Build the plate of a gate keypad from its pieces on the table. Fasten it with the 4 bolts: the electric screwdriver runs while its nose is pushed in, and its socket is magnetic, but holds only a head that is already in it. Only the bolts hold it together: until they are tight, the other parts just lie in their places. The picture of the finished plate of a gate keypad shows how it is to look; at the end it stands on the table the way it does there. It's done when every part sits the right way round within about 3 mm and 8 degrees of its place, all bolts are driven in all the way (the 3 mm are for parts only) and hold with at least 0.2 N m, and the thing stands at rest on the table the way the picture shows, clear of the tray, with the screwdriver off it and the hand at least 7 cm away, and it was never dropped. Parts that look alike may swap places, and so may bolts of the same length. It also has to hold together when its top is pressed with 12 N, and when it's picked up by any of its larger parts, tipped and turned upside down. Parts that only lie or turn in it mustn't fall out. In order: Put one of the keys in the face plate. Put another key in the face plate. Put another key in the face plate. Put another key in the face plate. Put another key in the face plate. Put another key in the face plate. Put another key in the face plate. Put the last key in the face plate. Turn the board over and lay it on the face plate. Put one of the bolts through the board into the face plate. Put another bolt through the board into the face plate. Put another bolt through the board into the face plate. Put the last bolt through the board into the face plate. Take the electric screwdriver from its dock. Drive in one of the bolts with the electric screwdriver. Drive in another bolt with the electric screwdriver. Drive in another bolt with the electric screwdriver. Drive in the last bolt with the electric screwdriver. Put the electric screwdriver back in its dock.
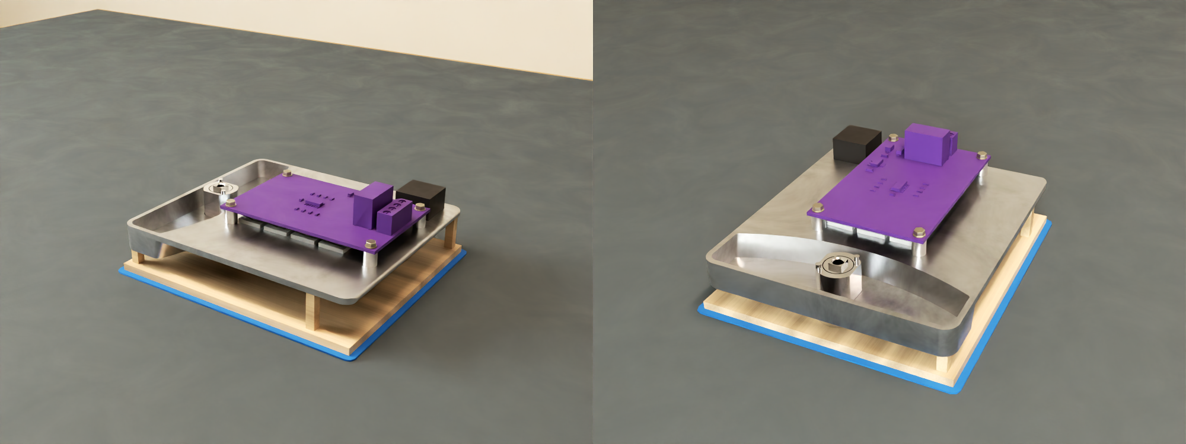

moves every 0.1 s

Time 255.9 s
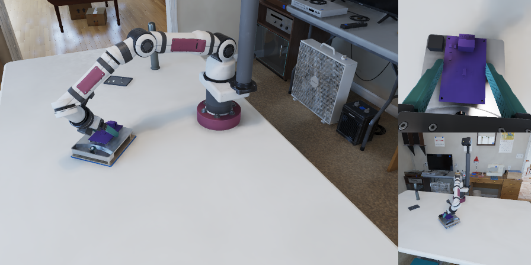C534 R421663489519576562594503467070

R500501500499499501500
R501501501
R501501501500499500500
R501502501
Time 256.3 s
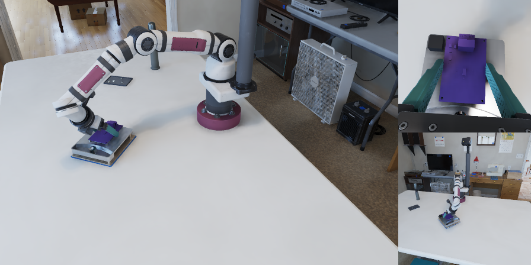C534 R421663489518576562595504468070

R500502501
hold
R501502502
R502502503
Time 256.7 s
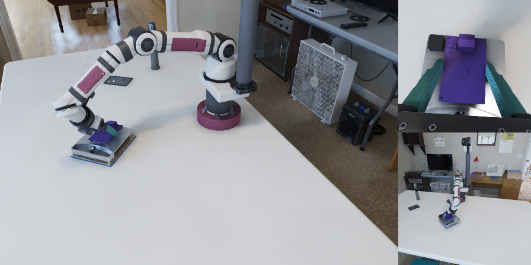C534 R421663489518576562595504468070

hold
hold
R500503501499501500500
R500500500500500500500
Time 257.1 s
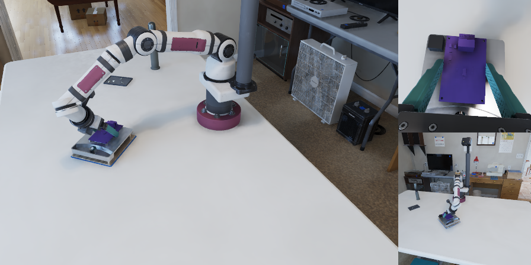C534 R421663489518576562595503468070

hold
hold
hold
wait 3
R500500500500500500514
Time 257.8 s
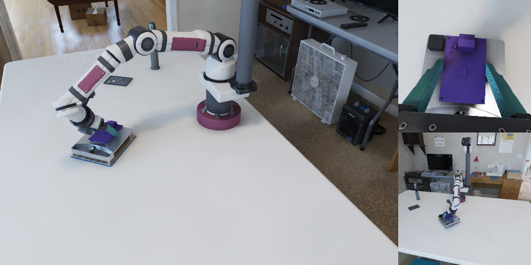C534 R421663489518576562595504468070

hold
R500499500
hold
hold
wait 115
